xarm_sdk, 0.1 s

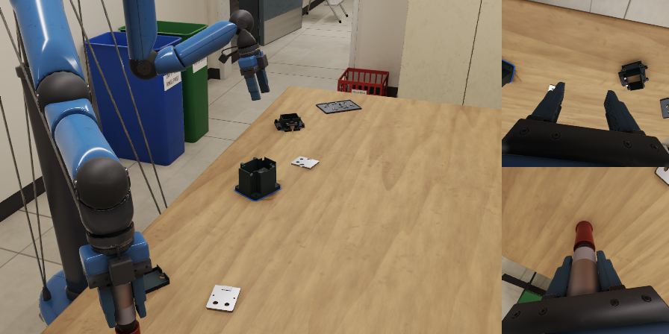R 544 -621 150, 8 -7 -99, 65 76 0, 37. L 384 353 174, 27 0 -96, 1 100 0, 66. Base. Camera 982 -1131 737, -35 82 -46, 92 39 -2
right.set_servo_cartesian([543.7, -621.2, 150.4, -179.8, 6.3, 139.6])
right.set_gripper_position(338)
left.set_servo_cartesian([384.4, 353.1, 173.9, 179.9, 15.6, 179.6])
left.set_gripper_position(593)
base.move(0.0, 0.0, 0.0)

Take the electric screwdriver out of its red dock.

right.set_servo_cartesian([543.9, -620.7, 149.1, -179.8, 6.3, 139.6])
right.set_gripper_position(5)
left.set_servo_cartesian([384.5, 352.9, 174.2, 179.9, 15.6, 179.6])
base.move(0.1, -0.1, 0.0)
